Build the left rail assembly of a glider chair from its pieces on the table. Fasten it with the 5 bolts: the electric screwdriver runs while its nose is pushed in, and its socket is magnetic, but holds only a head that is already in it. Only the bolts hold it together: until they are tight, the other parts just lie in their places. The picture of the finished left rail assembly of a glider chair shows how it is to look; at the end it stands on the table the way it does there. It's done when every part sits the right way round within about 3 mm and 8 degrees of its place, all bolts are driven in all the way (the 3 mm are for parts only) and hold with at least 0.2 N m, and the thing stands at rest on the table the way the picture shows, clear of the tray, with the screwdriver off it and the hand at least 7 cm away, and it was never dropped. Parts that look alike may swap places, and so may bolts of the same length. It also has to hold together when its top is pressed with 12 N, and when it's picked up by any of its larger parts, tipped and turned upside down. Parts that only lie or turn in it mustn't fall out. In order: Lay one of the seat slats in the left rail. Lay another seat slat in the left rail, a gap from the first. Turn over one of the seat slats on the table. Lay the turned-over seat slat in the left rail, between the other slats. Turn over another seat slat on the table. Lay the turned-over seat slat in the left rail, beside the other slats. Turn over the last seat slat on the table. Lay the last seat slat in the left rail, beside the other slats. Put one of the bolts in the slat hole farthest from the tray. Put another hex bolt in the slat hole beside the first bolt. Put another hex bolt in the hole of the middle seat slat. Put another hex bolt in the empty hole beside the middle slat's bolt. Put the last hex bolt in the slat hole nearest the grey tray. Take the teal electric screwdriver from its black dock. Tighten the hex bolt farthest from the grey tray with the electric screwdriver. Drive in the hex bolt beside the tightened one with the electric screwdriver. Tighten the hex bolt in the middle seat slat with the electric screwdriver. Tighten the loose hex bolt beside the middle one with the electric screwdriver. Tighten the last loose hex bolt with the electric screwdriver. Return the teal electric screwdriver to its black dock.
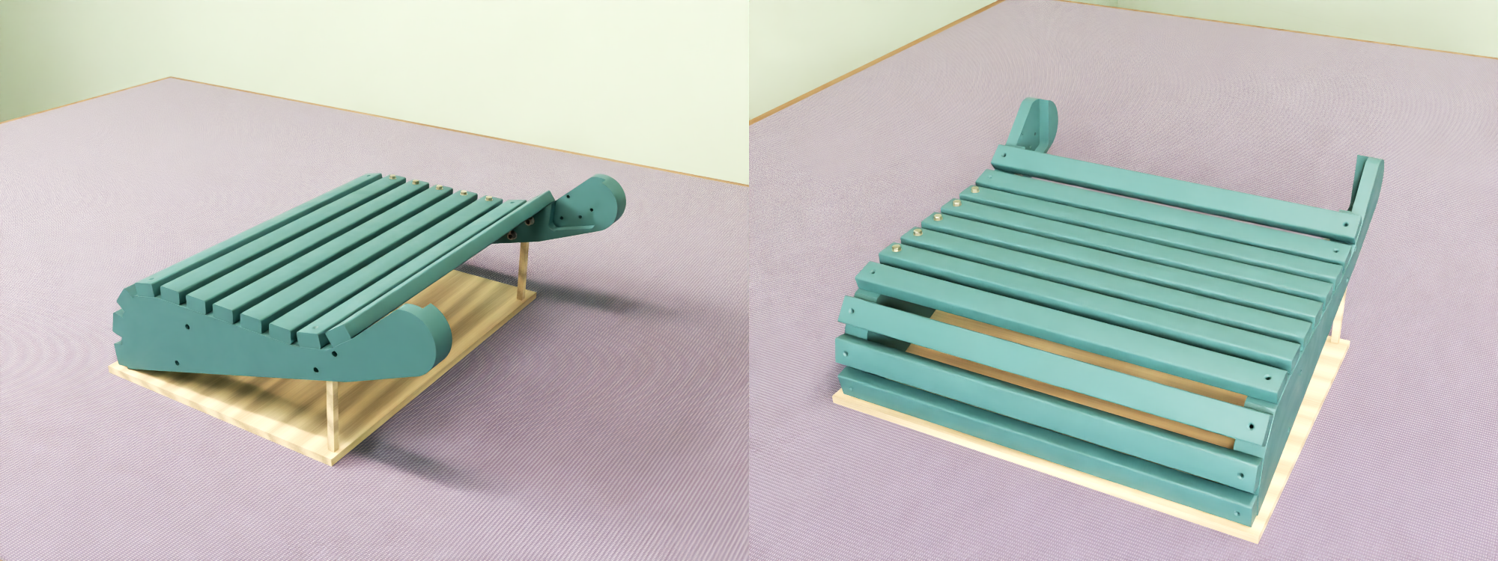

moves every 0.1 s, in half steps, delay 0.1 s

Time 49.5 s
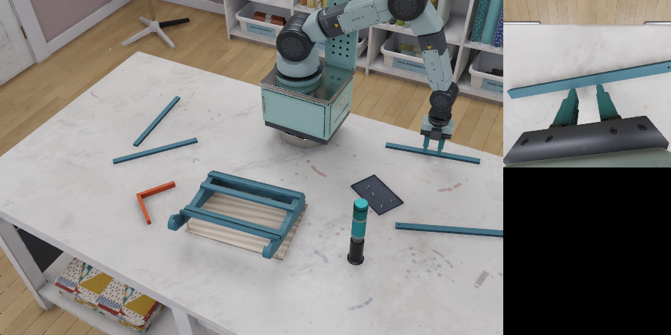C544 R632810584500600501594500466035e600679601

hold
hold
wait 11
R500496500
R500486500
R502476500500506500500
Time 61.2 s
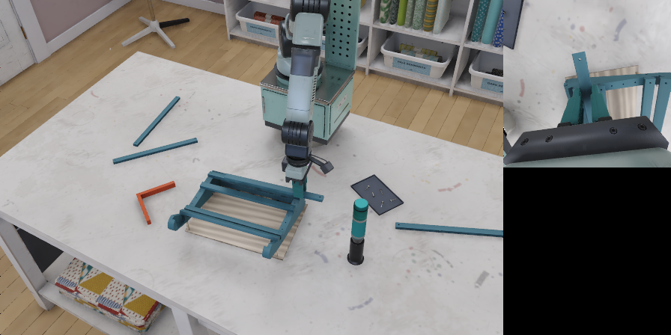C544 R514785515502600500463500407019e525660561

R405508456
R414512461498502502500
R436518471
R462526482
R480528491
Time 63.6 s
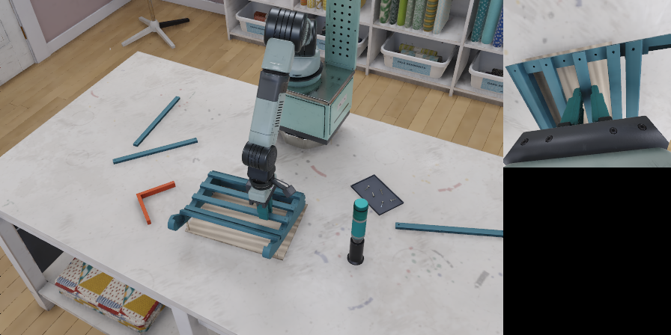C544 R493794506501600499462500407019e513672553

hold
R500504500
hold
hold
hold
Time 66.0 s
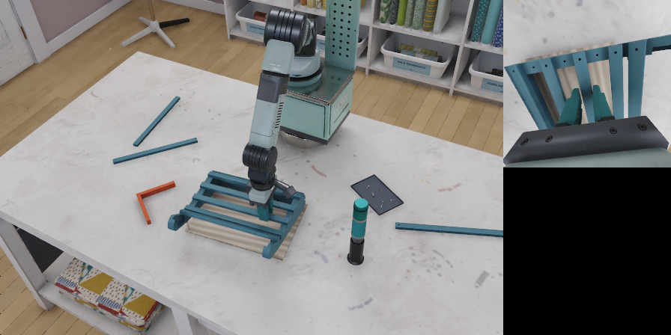C544 R494795506502600499462500407024e513672553

R500470500
R500474500
R500486500
hold
hold
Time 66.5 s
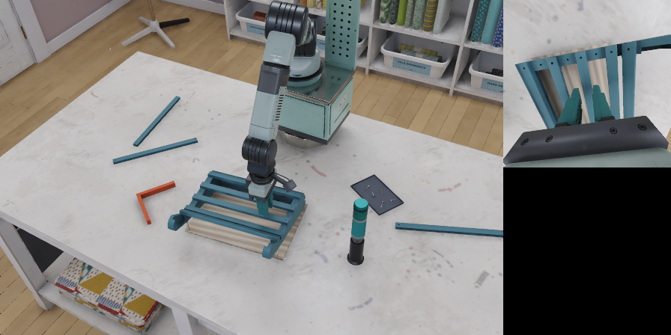C544 R494789506502600499462500407024e514668556

hold
Re519504495
hold
hold
hold
hold
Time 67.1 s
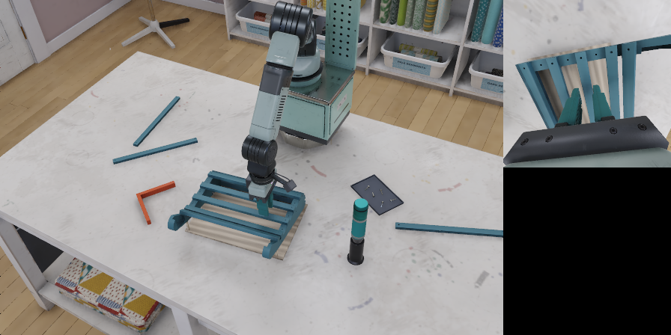C544 R494789506502600499462500407024e516669555

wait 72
R500496500
R502484500
R513476502500500500513
R535482502500498500500
R562496503500496500500
R586508503500494502500
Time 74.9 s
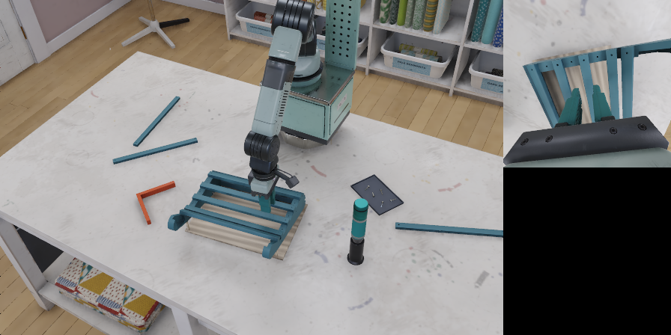C544 R497786506502600499463500407024e519666557

R602516504500492502500
R606520503500492500500
R608520503500492500500
R606518503500494500500
R609518505500492500500
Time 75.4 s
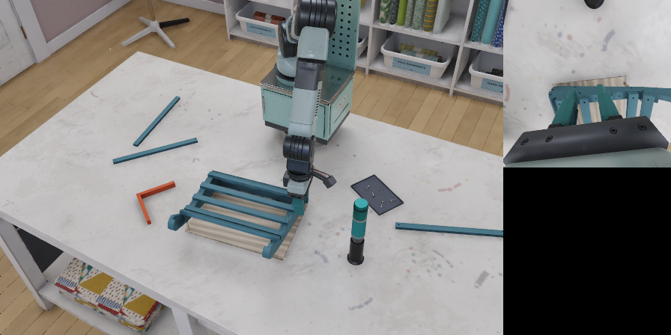C544 R525790507501600499470499405037e537667557

R611518507500492500500
R613518506500492500500
R613518504500492500500
R610518503500492500500
R608518503500494500500
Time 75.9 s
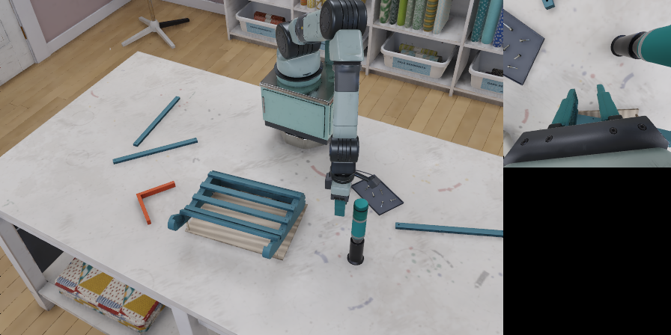C544 R551794509501600499476499403037e551670559

R608518503500494500500
R606518503500492500500
R604518502500492500500
R598516503500492500500
R580518502500494498500
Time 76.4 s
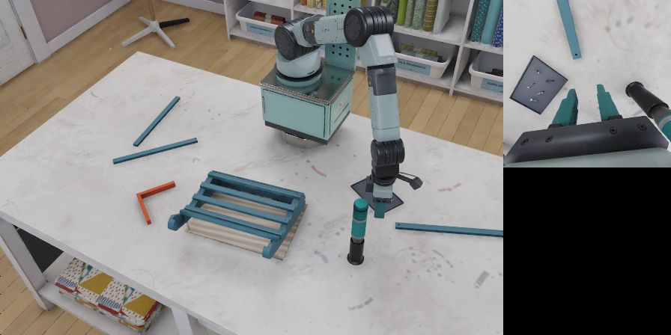C544 R579799509500600500482500402037e568678562

R549520501
R522520500
hold
R502504500
hold
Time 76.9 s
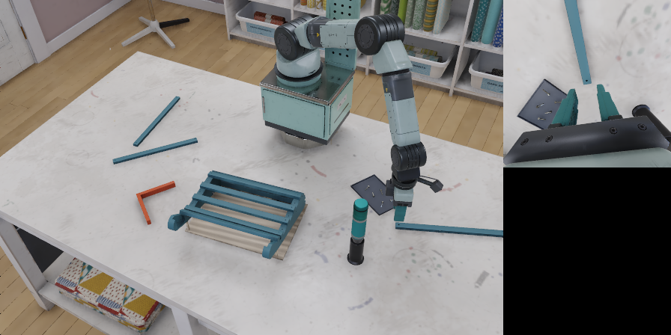C544 R590803510501600499485500401037e574684563

hold
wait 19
R500504500500500502496
R500516500
R500530500
R498542500
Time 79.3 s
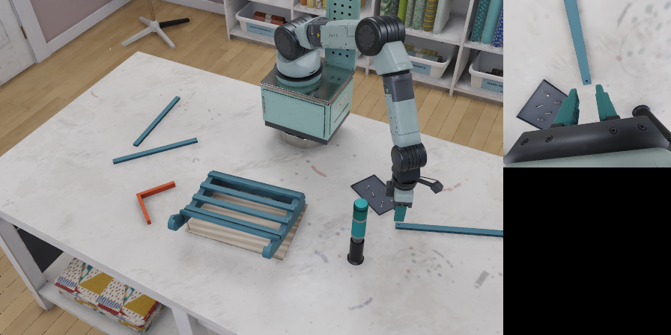C544 R590805510500600500485500401033e575686562

R498544500
R498538500
R500526500
R500518500
R500512500
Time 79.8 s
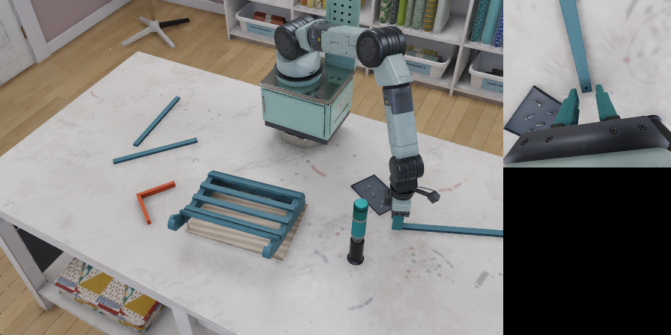C544 R590814510500600500485500401033e575692560

R500510500
R500508500
R500506500
R500502500500500500484
hold
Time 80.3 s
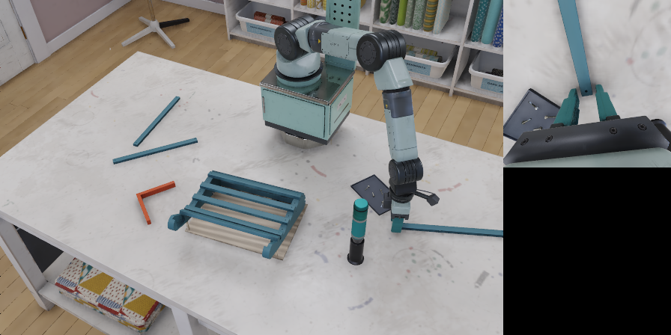C544 R590817510500600500485500401033e575694559

hold
hold
hold
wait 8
R500490498
R500476498500500498500
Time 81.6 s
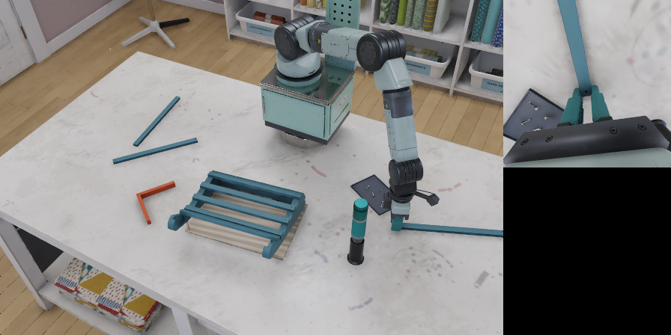C544 R590816510500600500485500401019e575693559

R496448501499500492500
R491422504498500486497
R484400501497500482500
R484392503498500480500
R484388501498500478500
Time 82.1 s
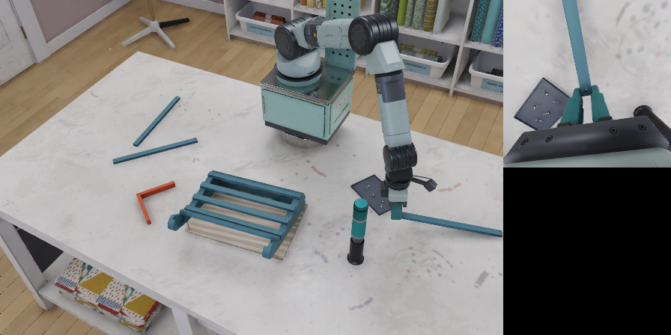C544 R588798510510599498485499401019e564675562

R488390500498500480500
R488386500498500480500
R488388502498498480500
R486388502496500480500
R488384502496500480500
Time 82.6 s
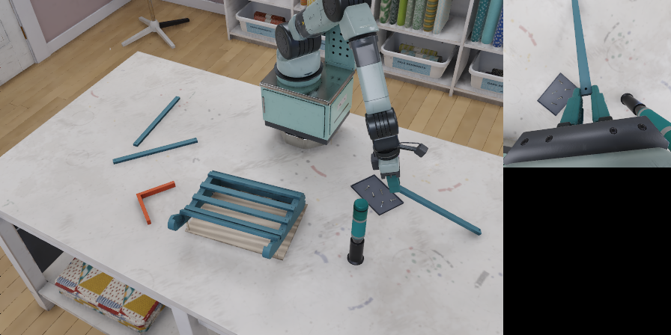C544 R585772510526596496485500401019e550659568

R488386502498500480500
R487392498498500480500
R490408500498496490500
R492430501501492506500
R496456503503484526500
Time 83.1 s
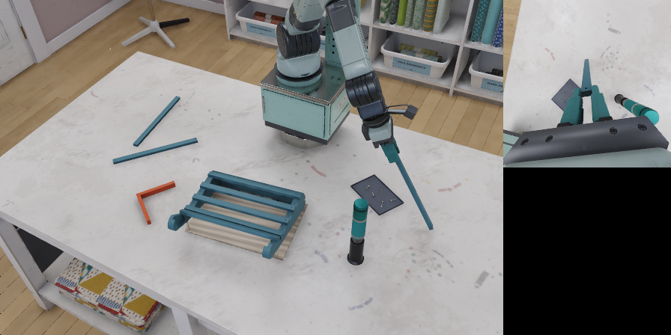C544 R581744511540591494486499401019e538646580

R498482502504478544500
R501498504502474557500
R498500502499474561491
R500500502495474564491
R500500502493472564491
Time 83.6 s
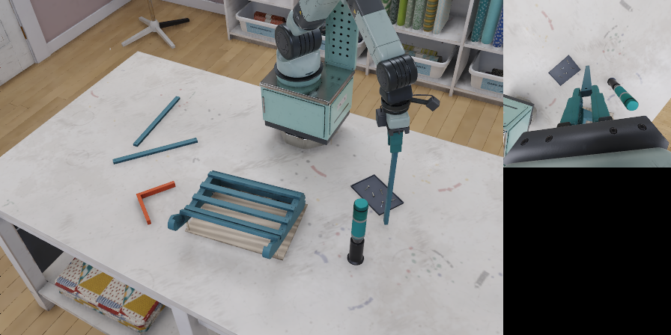C544 R581738512504600500505500400019e550648582

R503502504489472563500
R503502504487472561500
R509504506486474555500
R520508511484476550500e577534531
R546518518488484535500
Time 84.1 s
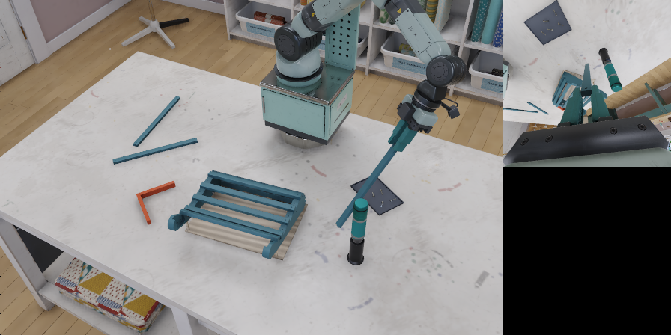C544 R582738513450585483531499405019e573657587

R574528529493492518500
R591536534498498502500
R598542539503498493500
R601548541507498484500
R598552539510500476500
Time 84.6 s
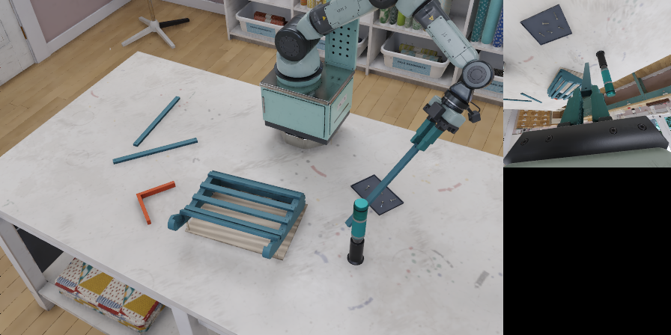C544 R600746520443579477537499407019e585666590

R596558540511500472500
R594566538513500469500
R590574535512500467500
R583582532512500465500
R574590529512500465500
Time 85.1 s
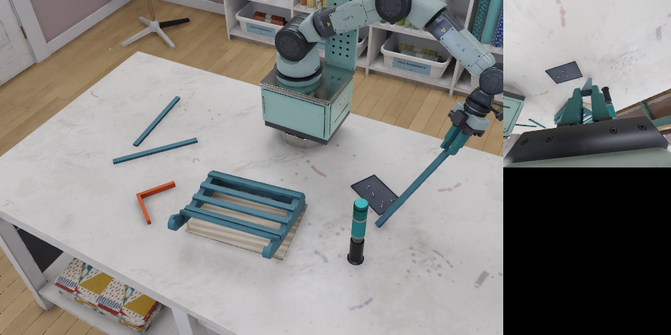C544 R627764531466593486537500407019e591676587

R566598527514500465500
R554602521514500465500
R548608518514500465500
R539610511511500470500
R528612509507500481490
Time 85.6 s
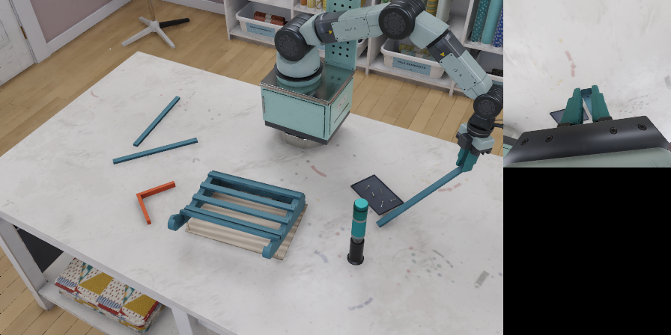C544 R643789537494600498537500407019e592687579

R518600507504500489490
R511586504501500496491
R504564499
R502546500500500498500
R500530498
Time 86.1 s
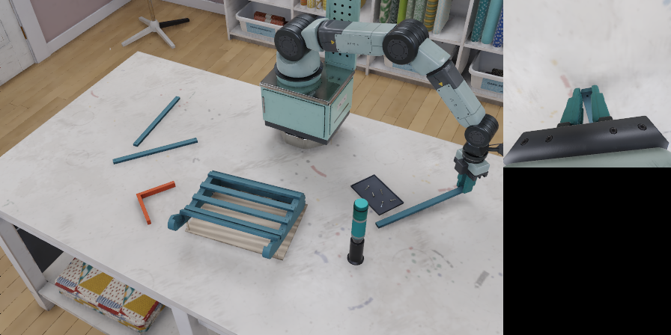C544 R646810538500600500536500407019e596700577

R500522500
R500512500
R500508500
hold
hold
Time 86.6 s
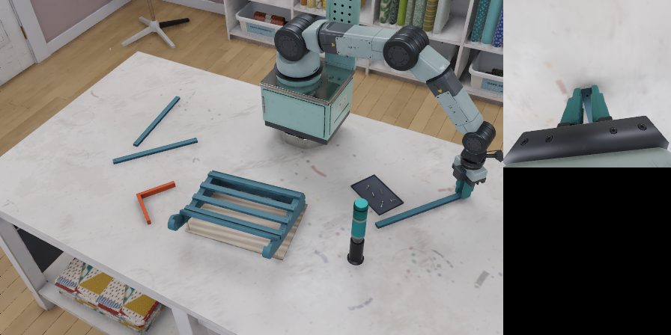C544 R646815538500600500536500407019e596704576

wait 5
R500502500500500500515
hold
hold
hold
R500496500
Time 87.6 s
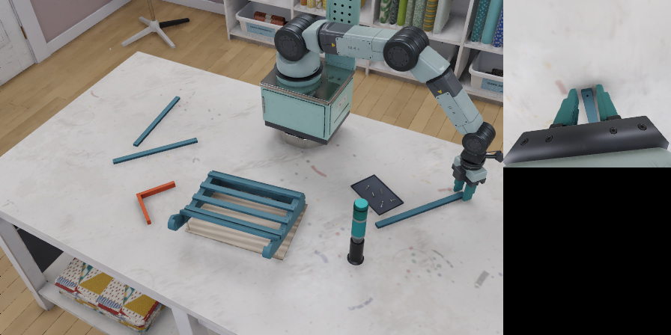C544 R646816538500600500536500407034e596704576

R498484500
R493468497
R474454488
R449446479
R437450475
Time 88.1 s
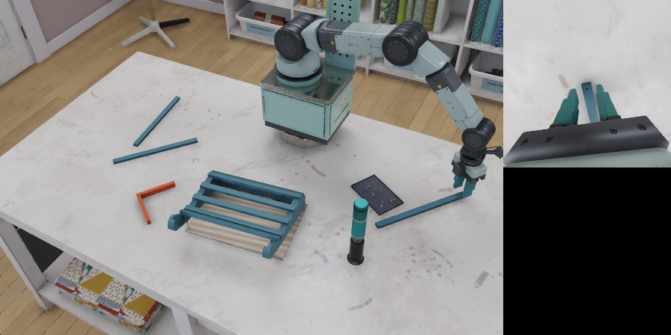C544 R643809537501600500536499407034e593695575

R439456474
R456480483
R478502492
R491510497
hold
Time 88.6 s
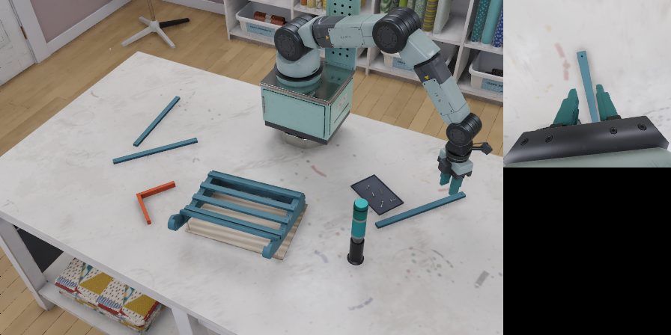C544 R632802533501600500536499407034e587688573

hold
hold
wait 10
R500506500
R500518500
R500530502
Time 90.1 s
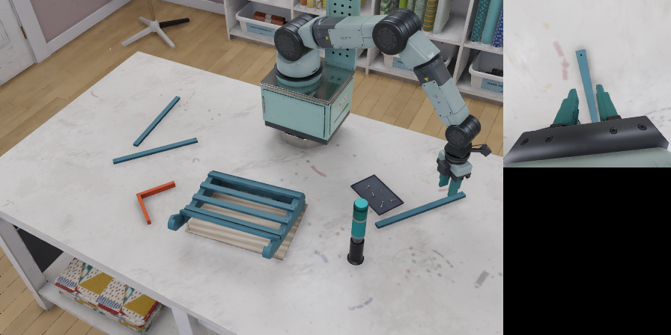C544 R631805532500600500536500407034e588689572

R502540502
R502544502
R500536500
R500524500
R500516500
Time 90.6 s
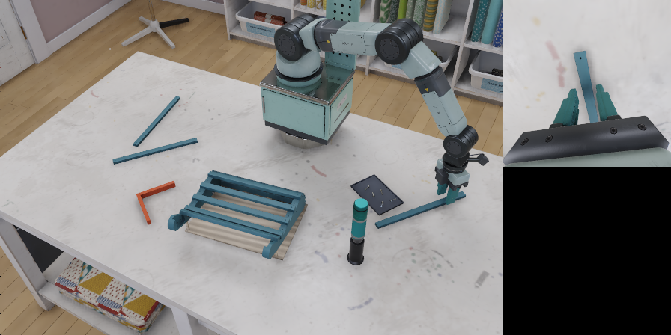C544 R632814533500600500536500407034e589696571

R500512500
R500508500
R500504500500500500466
R500502500
hold
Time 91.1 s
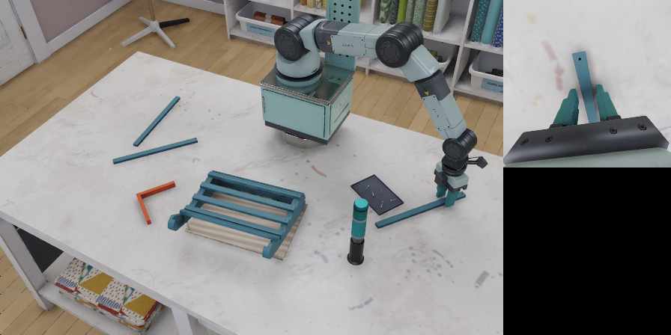C544 R632816533500600500536500407021e590698571

hold
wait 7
Re510500512
hold
hold
hold
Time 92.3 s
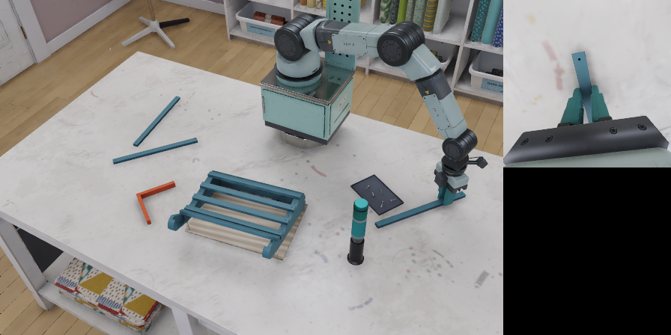C544 R632816533500600500536500407019e591698572

hold
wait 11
R500494500
R500480500
R487462498
R466448494
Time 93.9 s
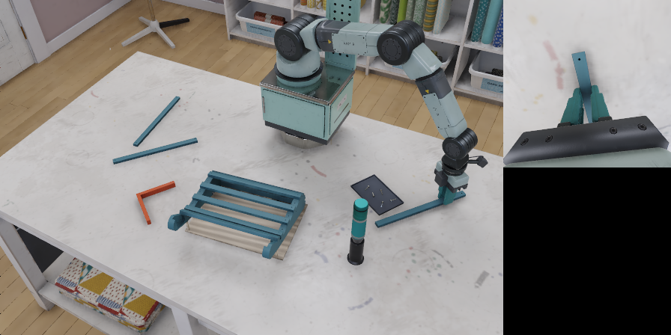C544 R631814533500600500536500407019e591696572

R439442491500502500500
R416446486
R404454485
R395456482500504502500
R396456484500506502500
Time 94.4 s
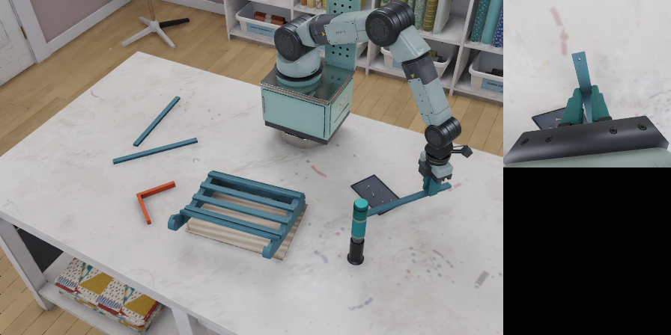C544 R612800530501600500535499407019e577677570

R396458484500506500500
R396462484502508500500
R396468484502510502500
R392472485500512502500
R392474485500514500500
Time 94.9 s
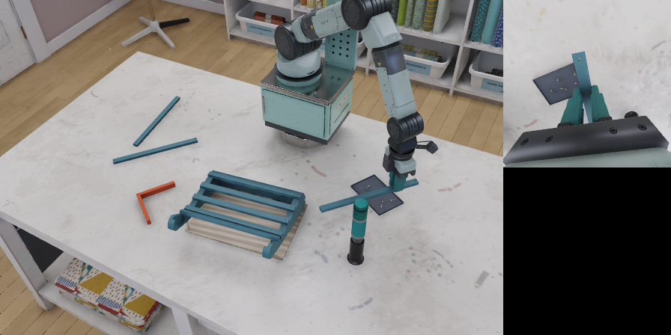C544 R585790525501600500528500404019e560664568

R392478485500516500500
R389480483500518500500
R389484483500518500500
R387484482500520500500
R389486483500520500500
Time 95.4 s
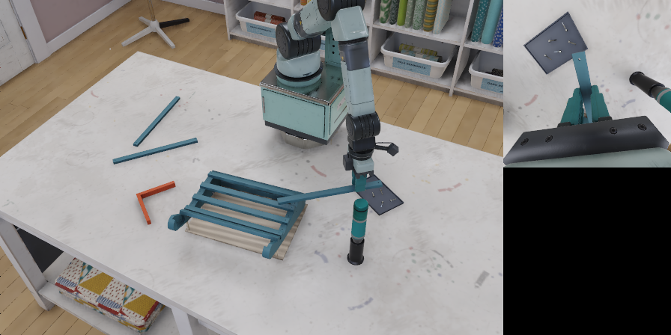C544 R556785521502600499513499401019e543658566

R387490484500522502500
R387494484500524502500
R389498483500528500500
R389504483500530498500
R389508481500530500500
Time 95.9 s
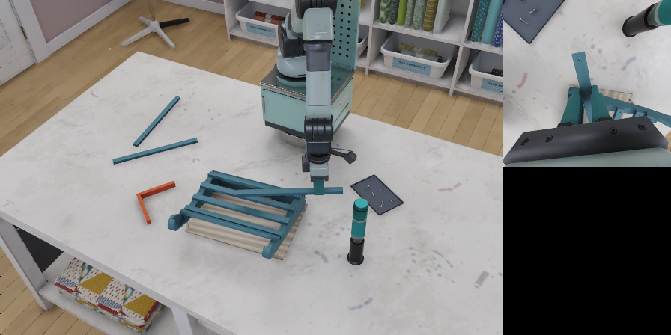C544 R530783517502600499494499400019e531657565

R389510481500530500500
R391512481500532500500
R406514484500530500500
R433520490500522500500
R456526492498512500500e465522486
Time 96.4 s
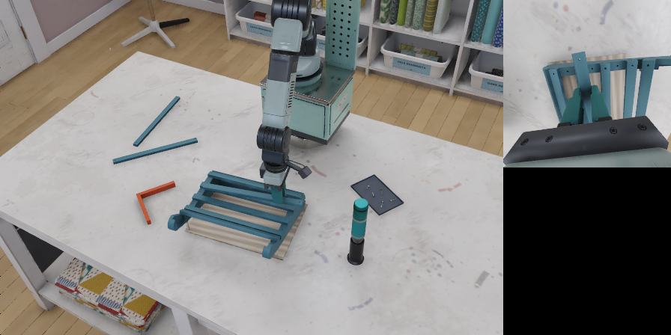C544 R500786512503600499465500406019e515663559

R479530496498506500500
R493524497
R500512500
hold
hold
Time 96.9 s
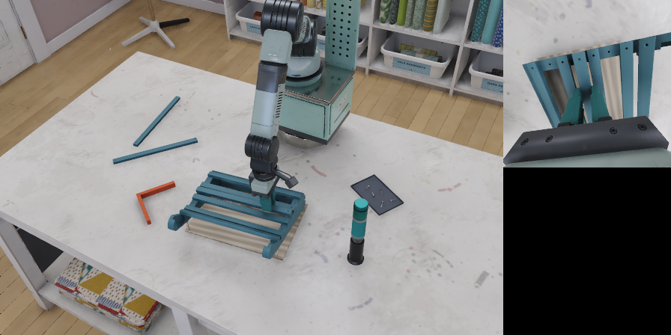C544 R496792512503600498461499408019e511667557

R500500500
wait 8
R498502500
R498504500
R498506500
R500506500
R500506500
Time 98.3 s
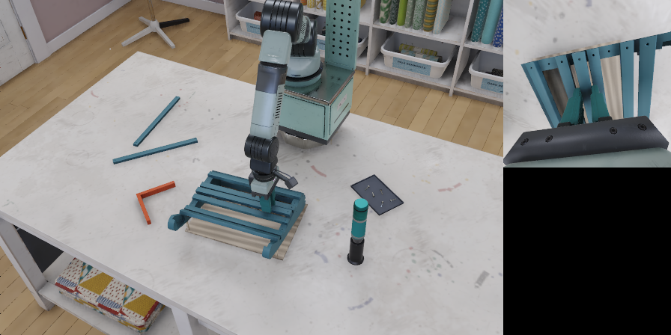C544 R495793512503600498461499408019e511667557

R500504500
R500504500
hold
hold
hold
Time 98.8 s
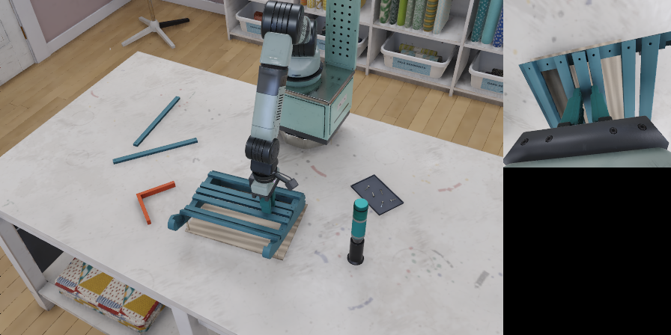C544 R495794512502600498461499408019e511668556

hold
hold
Re508502497
hold
R500502500500500498514
R500502500500500500505
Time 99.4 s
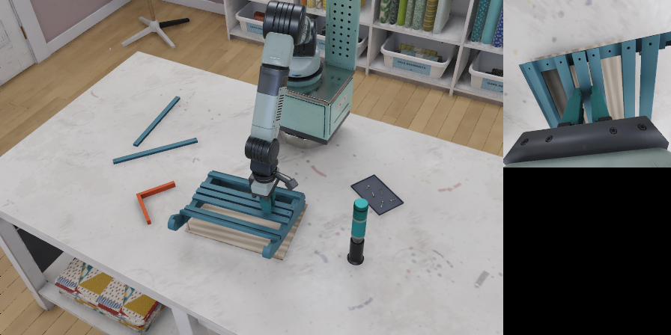C544 R496794512502600498461499408019e512668556

R500500500
R500490500
R500478500
R500472500
R500472500
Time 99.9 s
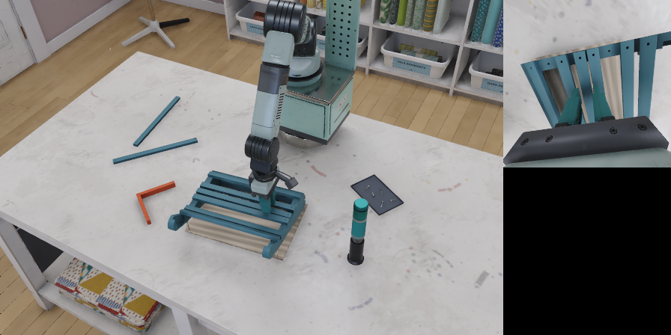C544 R495792512502600498461499408024e513667557

R500480500
hold
hold
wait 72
R500498500
R498488502
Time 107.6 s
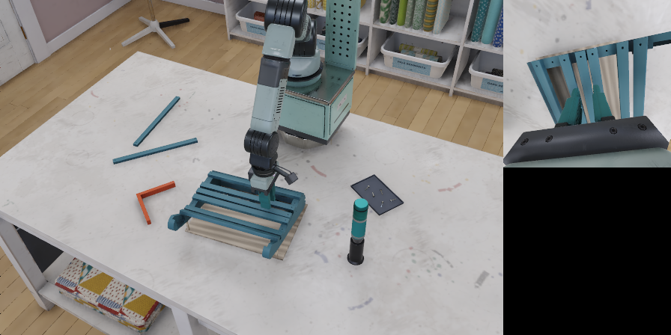C544 R495788512502600498461499408024e513664559

R497478507500498500513
R488478523500496500500
R475488543500492500500
R459498564500488500500
R449508580500484500500
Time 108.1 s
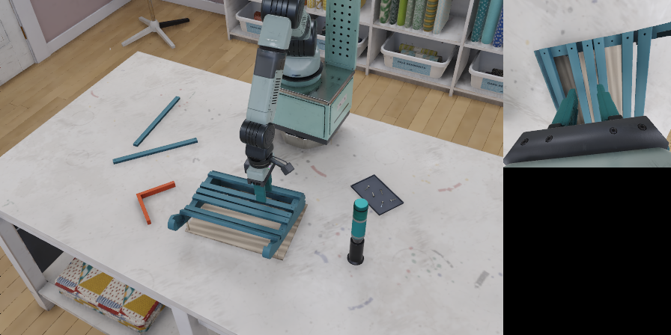C544 R491784520502600498466499406037e510659564

R445514589500482500500
R447516591502482500500
R445514589502484502500
R443514589500482502500
R444514587500482500500
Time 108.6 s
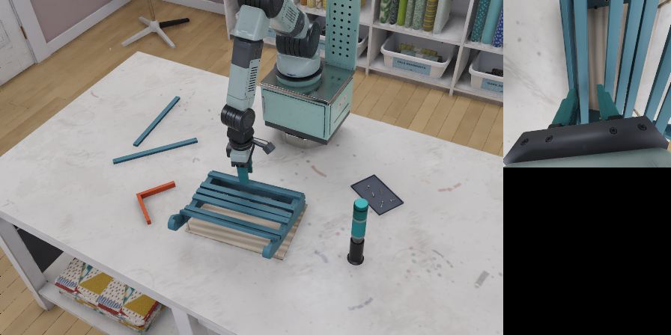C544 R478787541502600499479499402037e499656571

R443516591500482500500
R445516589500484500500
R444516593502484502500
R445516591502482502500
R445516589500482500500
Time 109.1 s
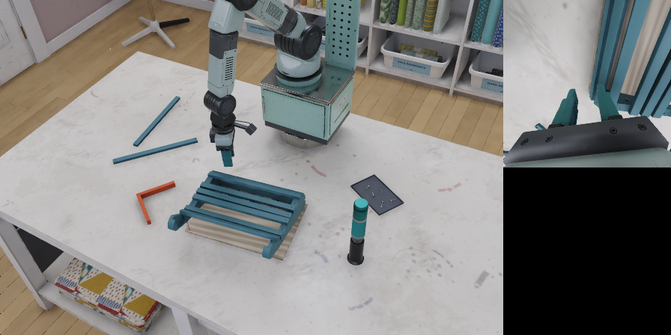C544 R462792567501600500497500400037e479655585

R445514589500484500500
R444514593500484502500
R445514591500482502500
R443514591500482502500
R443514589500482500500
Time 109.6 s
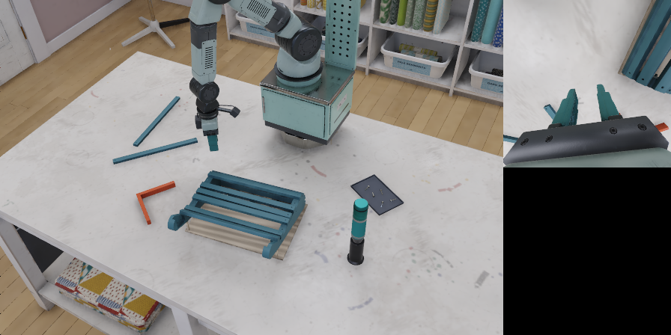C544 R449795588501600499511499401037e467657598

R443514589500484500500
R445514589502484502500
R445516591502484502500
R451514580500484502500
R457514569500488500500
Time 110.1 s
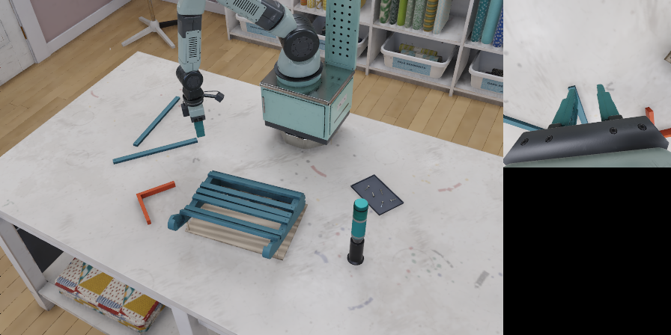C544 R433799613500600500528500404037e455662621

R473518541500492500500
R487520519500496500500
R495514505
hold
hold
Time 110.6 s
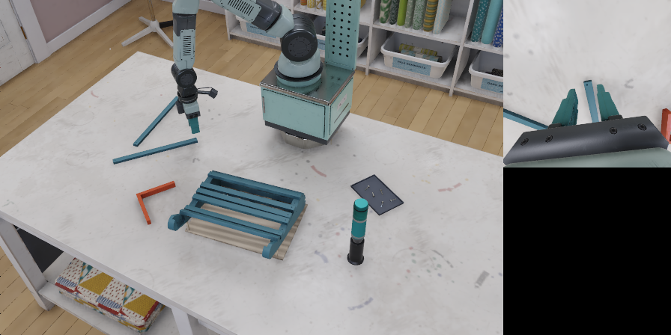C544 R429803619500600500531499405037e451666626

hold
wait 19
R500506500500500500496
R502518500
R502534500
R502546500
